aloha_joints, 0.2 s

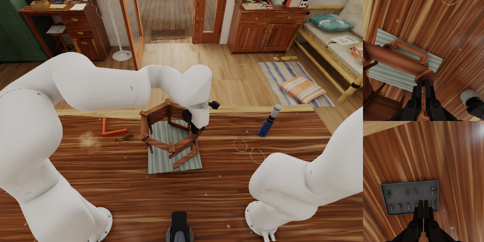R joints -29 -3 -41 149 -14 30 48, 184 -691 77, -7 -9 -99, -96 27 4, 2. L joints 45 9 8 109 -1 62 -6, 370 -77 214, 0 0 -100, -87 -50 0, 6. Camera -83 -3 804, 64 -2 -77, -4 -100 0
[0.793, 0.149, 0.134, 1.903, -0.021, 1.086, -0.112, 0.07, -0.507, -0.049, -0.711, 2.598, -0.252, 0.532, 0.839, 0.02]

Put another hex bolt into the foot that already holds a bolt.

[0.792, 0.150, 0.134, 1.909, -0.022, 1.080, -0.112, 0.00, -0.456, -0.159, -0.658, 2.546, -0.203, 0.823, 0.813, 0.00]
